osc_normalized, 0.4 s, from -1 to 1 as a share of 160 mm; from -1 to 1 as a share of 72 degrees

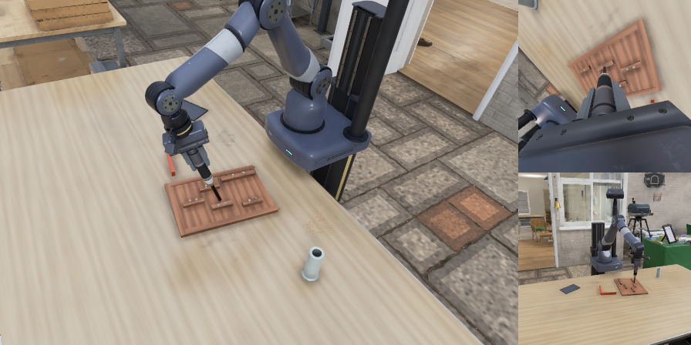R 521 110 950, -32 15 -94, 88 -32 -35, 30. Base. Camera 844 817 1641, -44 -59 -68, -84 54 8

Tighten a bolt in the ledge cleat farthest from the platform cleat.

[0.100, -0.050, 0.064, -0.069, -0.146, 0.000, 0.99, 0.000, 0.000, 0.000]
